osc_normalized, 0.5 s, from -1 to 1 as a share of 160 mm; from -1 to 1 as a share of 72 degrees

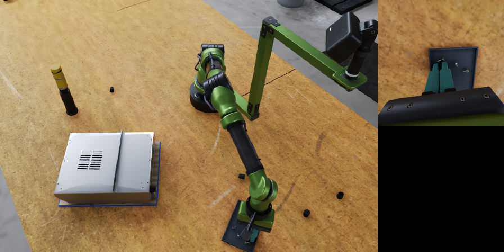R 253 549 17, 11 8 -99, 63 -78 0, 6. Camera 634 804 997, -36 -55 -75, -83 56 -1

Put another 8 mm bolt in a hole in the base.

[0.010, -0.023, 0.117, -0.001, -0.016, -0.007, 1.00]
